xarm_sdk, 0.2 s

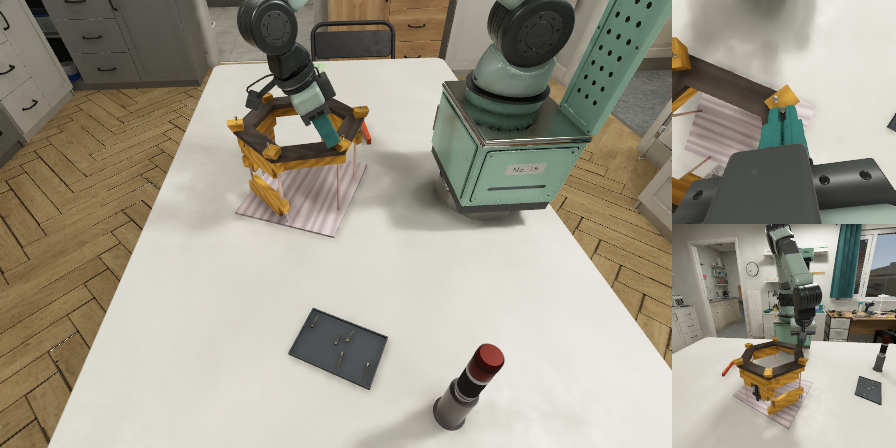R 368 59 219, -41 -7 -91, -17 99 0, 6. Camera 395 648 584, -4 -70 -72, -100 7 -1
arm.set_servo_cartesian([368.0, 59.2, 218.6, 179.9, -24.5, -170.1])
arm.set_gripper_position(55)

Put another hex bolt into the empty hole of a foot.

arm.set_gripper_position(0)
